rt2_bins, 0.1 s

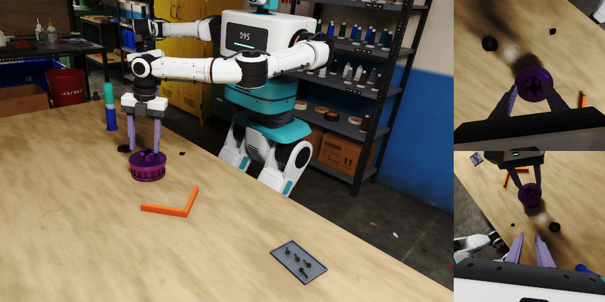R 424 -180 941, 16 43 -89, 66 -72 -23, 30. L 554 -5 853, 3 -4 -100, -69 72 -5, 66. Base. Camera 1010 854 1337, -61 -64 -46, -74 67 6

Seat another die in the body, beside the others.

0 128 128 128 128 128 128 195 129 128 128 128 128 128 123 128 128 128
